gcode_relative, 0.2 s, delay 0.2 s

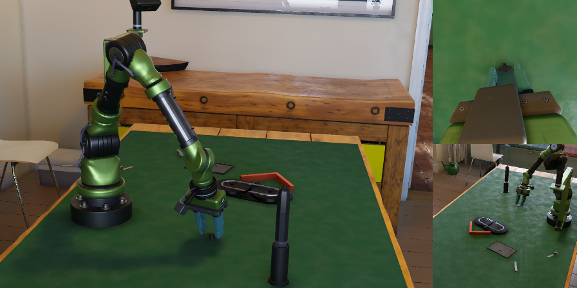R 320 -93 785, 11 29 -95, 93 -37 0, 38. Camera 495 -1532 1449, -11 95 -29, 99 12 3

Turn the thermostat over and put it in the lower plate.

G91 G1 X-0.2 Y0.3 Z-1.8
